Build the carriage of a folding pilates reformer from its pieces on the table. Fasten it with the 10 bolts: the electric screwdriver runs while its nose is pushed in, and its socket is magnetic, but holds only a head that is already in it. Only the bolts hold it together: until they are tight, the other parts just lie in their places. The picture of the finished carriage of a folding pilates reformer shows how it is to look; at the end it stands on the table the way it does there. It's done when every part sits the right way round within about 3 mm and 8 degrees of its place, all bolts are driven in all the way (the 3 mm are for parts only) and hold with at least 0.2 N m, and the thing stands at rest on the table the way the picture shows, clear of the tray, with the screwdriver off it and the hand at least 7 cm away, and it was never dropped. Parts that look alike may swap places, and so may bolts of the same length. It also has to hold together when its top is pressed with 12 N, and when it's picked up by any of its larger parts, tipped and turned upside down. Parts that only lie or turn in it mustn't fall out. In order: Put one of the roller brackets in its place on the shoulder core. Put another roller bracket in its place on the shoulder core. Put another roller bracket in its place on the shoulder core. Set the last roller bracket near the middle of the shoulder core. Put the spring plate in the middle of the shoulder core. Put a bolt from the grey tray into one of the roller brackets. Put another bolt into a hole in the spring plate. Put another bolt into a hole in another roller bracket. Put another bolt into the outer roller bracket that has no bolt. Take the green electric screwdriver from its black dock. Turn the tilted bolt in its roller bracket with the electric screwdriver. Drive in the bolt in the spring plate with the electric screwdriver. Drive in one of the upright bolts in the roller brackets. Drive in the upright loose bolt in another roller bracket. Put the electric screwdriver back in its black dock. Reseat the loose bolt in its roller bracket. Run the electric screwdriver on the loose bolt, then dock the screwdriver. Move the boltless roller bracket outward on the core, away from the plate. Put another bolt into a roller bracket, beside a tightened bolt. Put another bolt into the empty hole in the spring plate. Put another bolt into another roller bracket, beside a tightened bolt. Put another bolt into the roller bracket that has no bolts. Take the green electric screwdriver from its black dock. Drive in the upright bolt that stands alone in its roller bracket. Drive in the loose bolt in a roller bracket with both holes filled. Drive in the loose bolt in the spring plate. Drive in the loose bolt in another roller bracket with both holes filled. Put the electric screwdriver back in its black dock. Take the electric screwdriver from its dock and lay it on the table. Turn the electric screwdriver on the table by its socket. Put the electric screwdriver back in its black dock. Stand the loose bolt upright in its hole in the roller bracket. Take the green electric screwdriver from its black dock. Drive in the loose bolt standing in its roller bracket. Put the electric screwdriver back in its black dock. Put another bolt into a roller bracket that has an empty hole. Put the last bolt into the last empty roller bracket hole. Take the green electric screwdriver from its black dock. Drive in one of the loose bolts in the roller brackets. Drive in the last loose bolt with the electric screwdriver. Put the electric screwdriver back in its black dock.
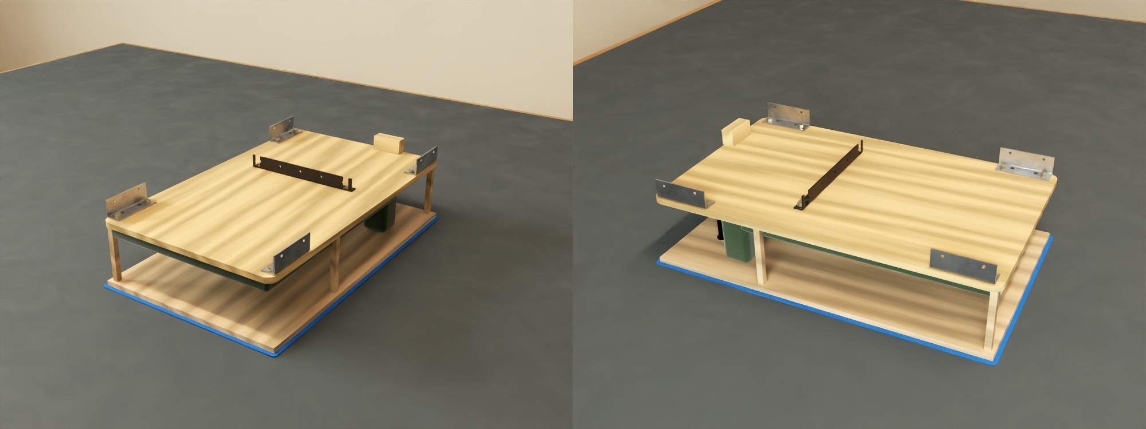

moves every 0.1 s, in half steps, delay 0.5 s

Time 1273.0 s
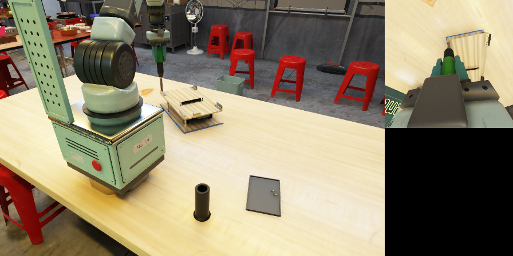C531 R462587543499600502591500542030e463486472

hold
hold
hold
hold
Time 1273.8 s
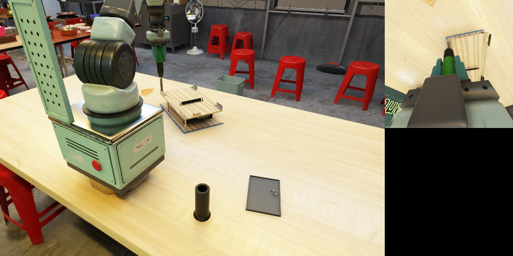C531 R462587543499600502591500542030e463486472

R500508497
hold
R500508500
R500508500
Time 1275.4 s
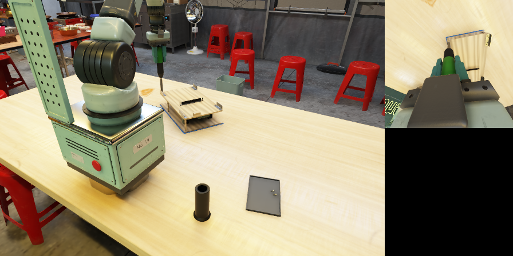C531 R462587543499600502590500543030e463486472

hold
hold
hold
hold
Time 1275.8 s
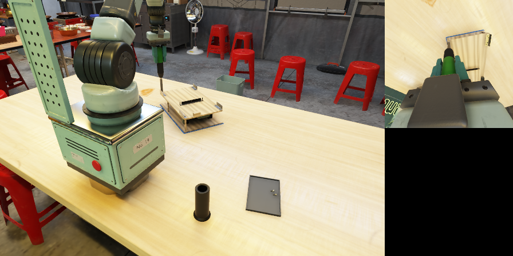C531 R462587543499600502591500542030e463486472

hold
hold
hold
hold
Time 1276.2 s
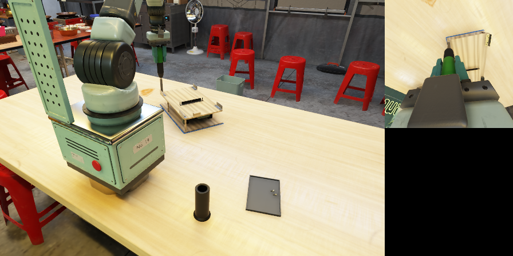C531 R462587543499600502591500542030e463486472

hold
hold
hold
hold
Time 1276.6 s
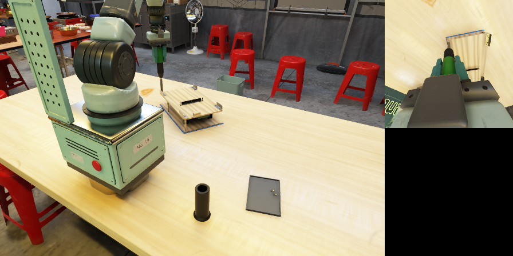C531 R462587543499600502591500542030e463486472

hold
hold
hold
hold
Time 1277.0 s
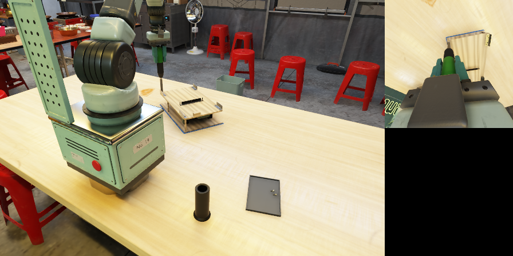C531 R462587543499600502591500542030e463486472

hold
hold
hold
hold
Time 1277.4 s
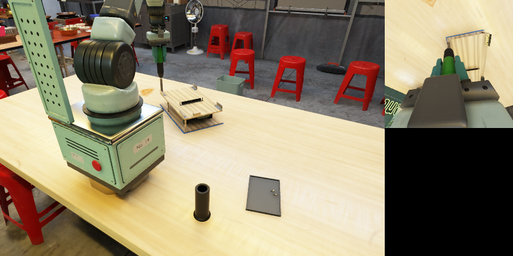C531 R462587543499600502591500542030e463486472

hold
hold
hold
hold
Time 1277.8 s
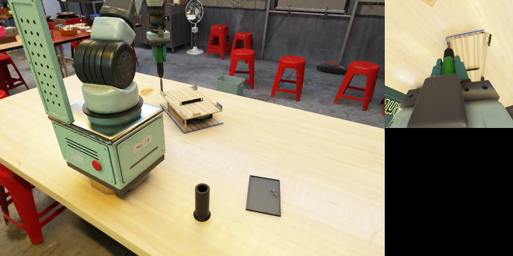C531 R462587543499600502591500542030e463486472

hold
hold
hold
hold
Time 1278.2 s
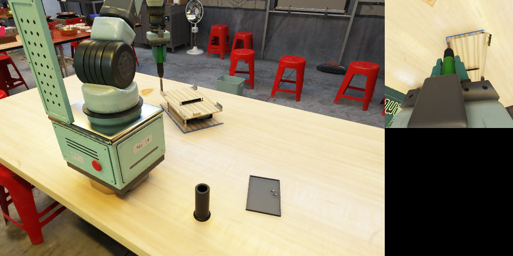C531 R462587543499600502591500542030e463486472

hold
hold
hold
hold
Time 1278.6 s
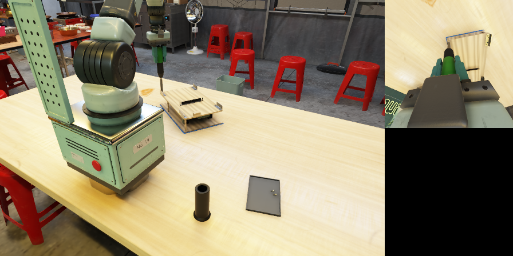C531 R462587543499600502591500542030e463486472

hold
hold
hold
hold
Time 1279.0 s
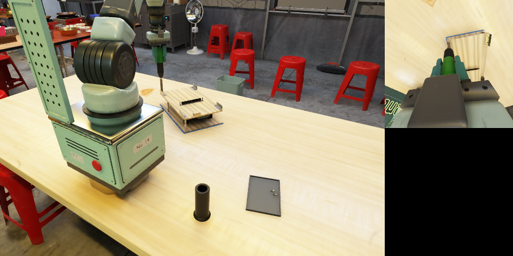C531 R462587543499600502591500542030e463486472

hold
hold
hold
hold
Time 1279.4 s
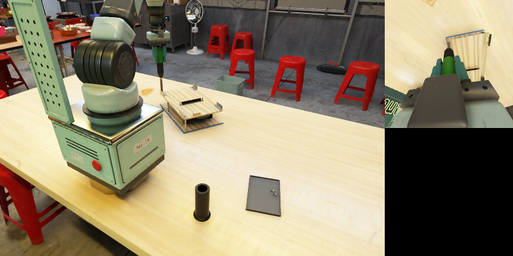C531 R462587543499600502591500542030e463486472

hold
hold
hold
hold
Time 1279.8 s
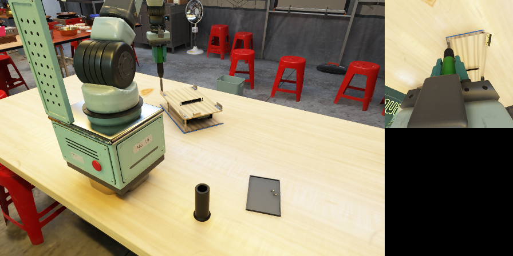C531 R462587543499600502591500542030e463486472

hold
hold
hold
hold
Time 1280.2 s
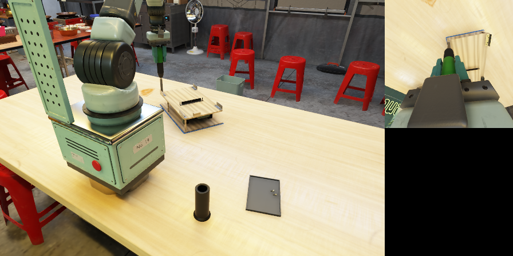C531 R462587543499600502591500542030e463486472

hold
hold
hold
hold
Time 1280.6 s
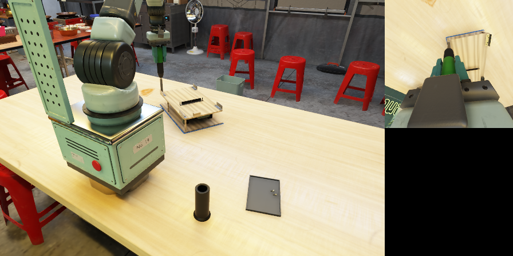C531 R462587543499600502591500542030e463486472

hold
hold
hold
hold
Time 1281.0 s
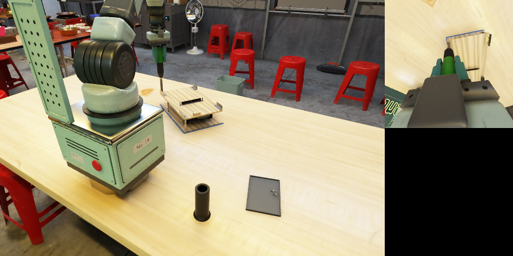C531 R462587543499600502591500542030e463486472

hold
hold
hold
R499504498
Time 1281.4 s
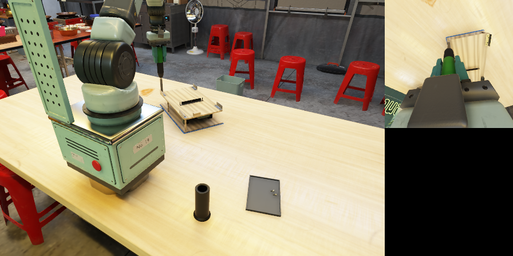C531 R462587543499600502591500542030e463486472

R500498497
R500494497
R502486499
R503476500
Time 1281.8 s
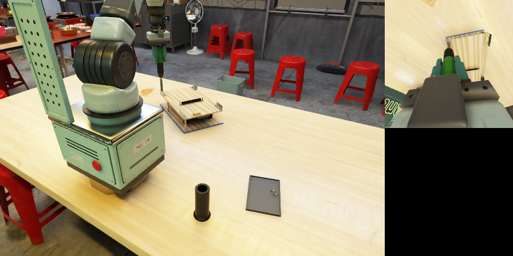C531 R462587543499600502591500542030e463486472

R507464499
R512462495
R532468485
R554480474
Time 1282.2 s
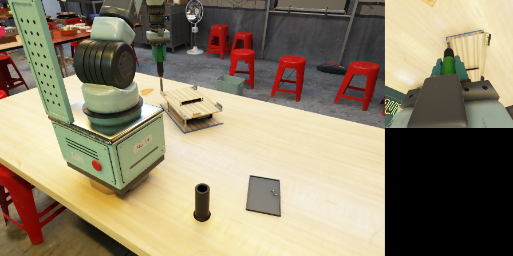C531 R462586543499600503591500542030e463485471

R573490465
R579496460
R585498458
R588500458
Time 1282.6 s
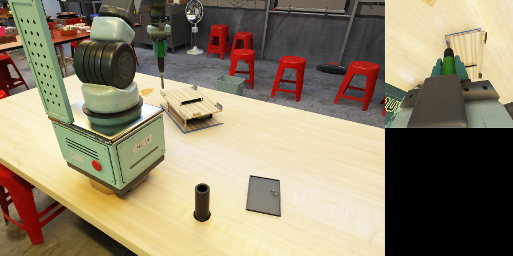C531 R466579541499600502591500542030e464482468

R588498458
R587498456
R588496458499500498500
R585498460
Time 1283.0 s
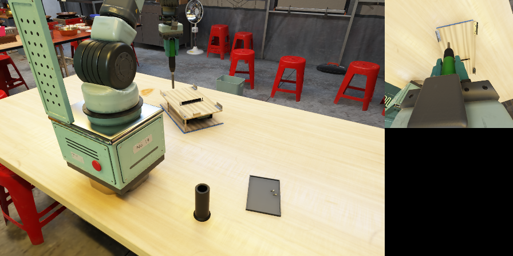C531 R482578534499600502591500542030e470479462

R566502469
R547508478
R522510489
R506512495
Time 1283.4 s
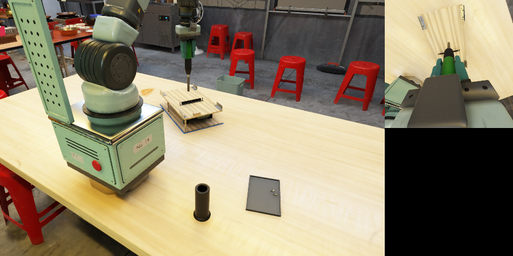C531 R500578525499600502591500542030e478478457

hold
R500502500
hold
hold
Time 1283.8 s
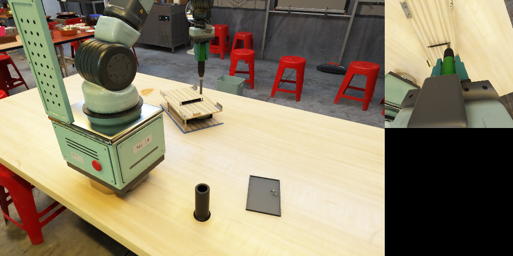C531 R511580520499600502591500542030e483479454

hold
hold
hold
hold
hold
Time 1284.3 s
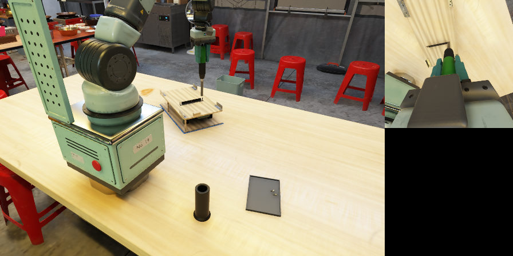C531 R511581520499600502591500542030e483480455

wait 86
R502500493
R502504490
R504512489
R502516493
R502516496
R500510500
R500506500
R500502500
R499502498
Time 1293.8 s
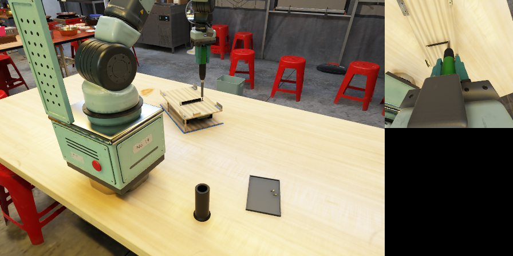C531 R511583518499600502591500542030e483480454

R500502497
hold
R500500497
hold
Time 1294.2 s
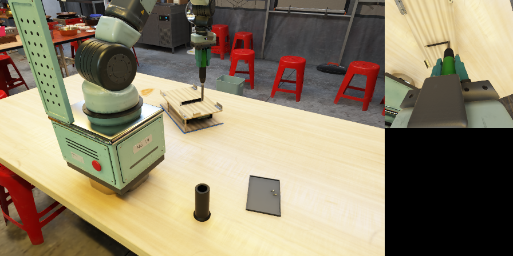C531 R511585518499600502591500542030e484480455

R499496498
R498494501
R498492504
R500494506
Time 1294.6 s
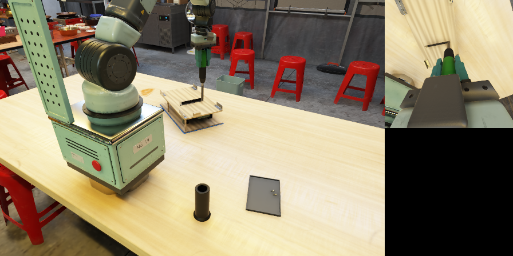C531 R512585518499600503591500542030e484480455

hold
hold
hold
hold
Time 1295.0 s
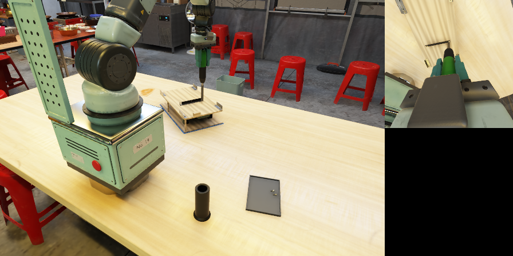C531 R511584517499600502591500542030e484480455

hold
hold
hold
hold
hold
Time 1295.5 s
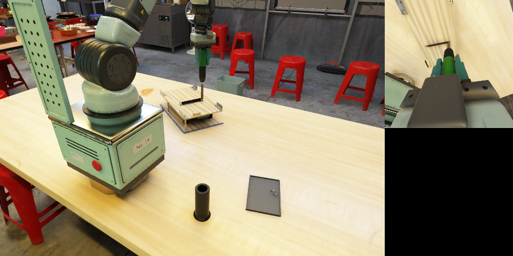C531 R511584518499600502591500542030e484480455

hold
hold
hold
hold
